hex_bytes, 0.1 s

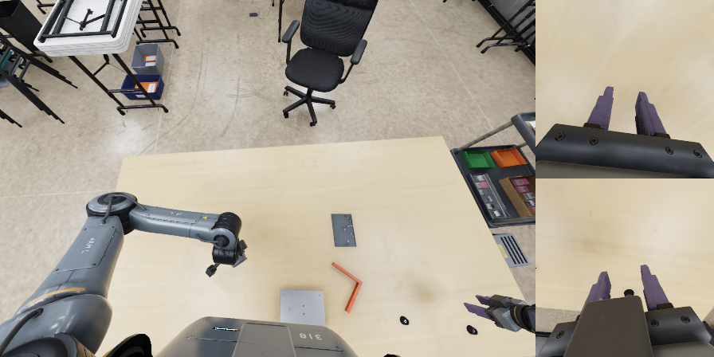R 757 768 -190, 0 100 0, 91 0 41, 48. L -118 771 -10, 1 100 -1, -54 1 84, 36. Base. Camera 868, 0 93 36, 100 0 0

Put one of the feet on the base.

76E85A7FF8038038777BF8008008008008008009DE800800800
